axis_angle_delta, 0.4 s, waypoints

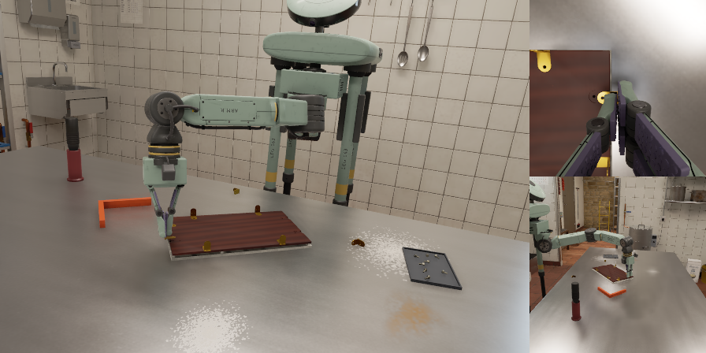R 885 -118 49, 13 10 -99, 63 -78 0, 0. Base. Camera 1533 310 403, -91 -30 -29, -34 94 8

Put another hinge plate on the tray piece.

position: -0.5 0.6 -0.7; gripper: 0.0
base: 0.0 0.0 0.0
